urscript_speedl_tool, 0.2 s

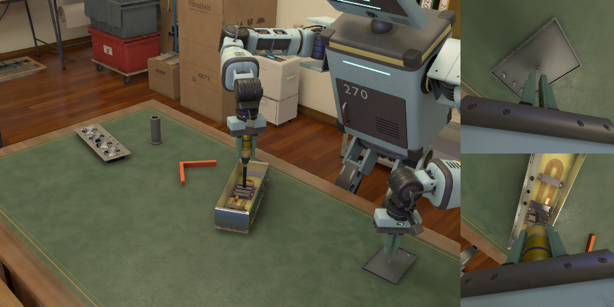R 63 750 1368, 1 100 -3, -95 0 -30, 32. L 453 879 1070, -1 100 0, -100 -1 1, 7. Base. Camera 918, 1 48 88, 100 -2 0

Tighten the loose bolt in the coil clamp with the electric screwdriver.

speedl(in_tool([0.057, -0.086, 0.027, 0.00, 0.00, 0.00]), a=5) # right
rq_move(254) # right
speedl(in_tool([0.000, 0.000, 0.000, 0.00, 0.00, 0.00]), a=5) # left
rq_move(235) # left
set_base([0.000, 0.000, 0.00])
